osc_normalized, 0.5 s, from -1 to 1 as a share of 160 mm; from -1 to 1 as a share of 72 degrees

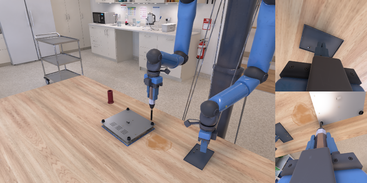R 409 -132 226, 0 0 -100, -1 -100 0, 33. L 360 186 53, -1 4 -100, 93 37 0, 2. Base. Camera 1034 516 694, -56 -70 -44, -78 63 0

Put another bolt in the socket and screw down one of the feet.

[0.000, 0.000, 0.000, 0.000, 0.000, 0.000, 0.51, -0.008, 0.023, -0.191, 0.006, 0.004, 0.028, 0.99, 0.000, 0.000, 0.000]
